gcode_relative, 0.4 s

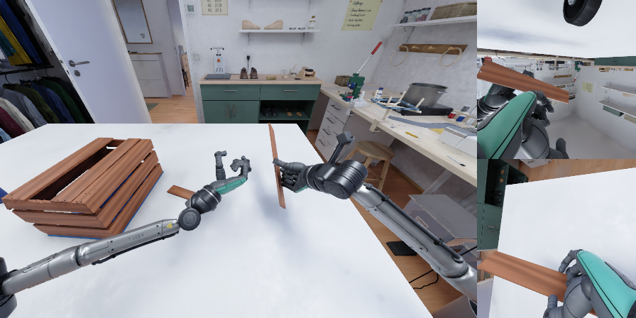R 598 -121 890, 63 76 -17, 37 -49 -79, 28, tips 17 18 107, 17 77 108, 6 45 63, -10 43 56, -21 42 51. L 601 12 941, 77 -12 63, -22 88 43, 31, tips 16 -15 108, 16 -79 108, 7 -43 74, -10 -40 66, -21 -39 60. Base. Head 0 23. Camera 198 0 1215, 80 0 -59, 0 -100 0

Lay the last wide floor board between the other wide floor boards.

T1 G91 G1 X0.0 Y0.0 Z0.0 A0.0 B0.0 C0.0 S13.0
T2 G91 G1 X8.0 Y-44.9 Z-21.8 A18.8 B-12.6 C-9.0 S30.6
